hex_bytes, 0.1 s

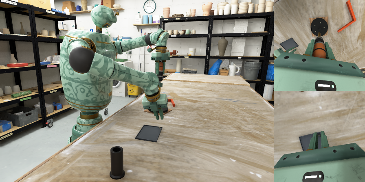R 114 321 823, 30 90 32, 93 -20 -31, 12. L 143 134 1086, 0 100 0, 82 0 57, 32. Base. Camera 385, 0 23 97, 100 0 0

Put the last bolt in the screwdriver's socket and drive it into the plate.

7AF7F78288346C3800E40800800800800800800CD0800800800
